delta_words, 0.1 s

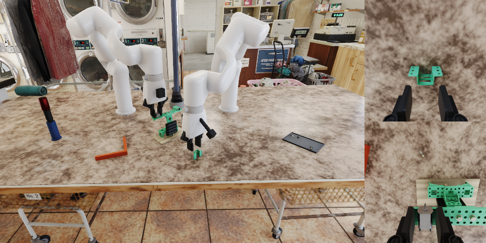R -132 377 870, -3 100 2, 77 1 63, 29. L 35 463 721, 0 100 0, -76 0 -65, 36. Camera 525, -1 45 89, 100 3 0

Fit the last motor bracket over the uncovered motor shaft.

R left 1 up 8 near 1 tipaway 0 L down 5
